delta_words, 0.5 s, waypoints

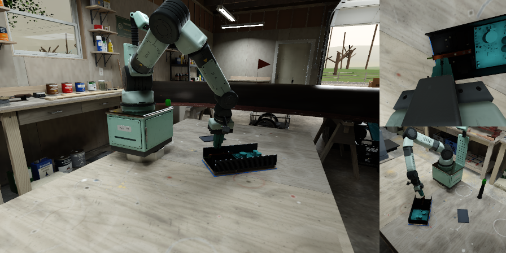R 123 310 850, -7 96 29, 97 0 23, 6. Camera 418, 0 26 97, 100 -1 0

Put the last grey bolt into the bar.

R down 14 away 1 tipaway 0 close 6
